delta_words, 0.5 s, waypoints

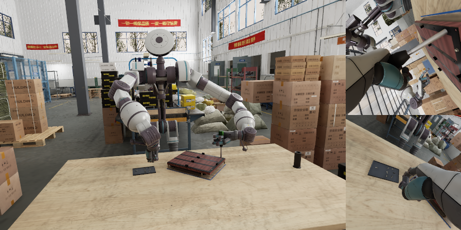R -133 530 1186, 0 100 1, 13 -1 99, 0, tips 44 95 117, 40 136 150, 8 50 80. L 259 439 1346, -75 1 -66, 66 7 -75, 0, tips 47 -76 128, 30 -50 82, 8 -50 81. Base. Camera 630, -1 19 98, 100 3 0

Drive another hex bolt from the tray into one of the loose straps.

R right 1 near 1t500500500i500500500m500500500 L right 1 down 5 away 1 tipnear 1 tipleft 1t499496498i501491490m500492492 B500500500
